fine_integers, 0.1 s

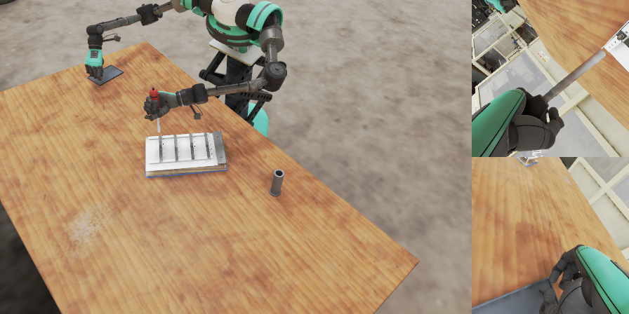R 630 -338 23, 8 3 -100, 73 68 8, 1, tips 18 35 106, 18 59 108, 6 43 74, -10 40 66, -21 39 60. L 787 183 194, 99 -1 -11, 2 99 16, 0, tips 35 -64 103, 20 -38 67, 5 -36 68, -10 -33 63, -22 -31 61. Base. Camera 1405 1048 1115, -55 -39 -74, -63 77 6
63038,-33798,2263,12241,28238,1001,145,1756,3455,10608,1832,5888,10779,587,4313,7367,-958,4034,6600,-2075,3938,5961,78709,18260,19370,1382,16807,1131,0,3525,-6402,10278,1977,-3782,6743,540,-3636,6759,-965,-3264,6346,-2193,-3101,6073,0,0,0

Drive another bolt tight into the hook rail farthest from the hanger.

63156,-33902,413,11834,28430,1015,167,1758,3435,10613,1820,5906,10778,573,4311,7375,-959,4033,6609,-2059,3940,5969,78693,18263,19429,1382,16850,1125,0,3472,-6531,10210,2006,-4582,5642,516,-4630,5951,-1064,-4264,5546,-2084,-3991,4860,6,6,4
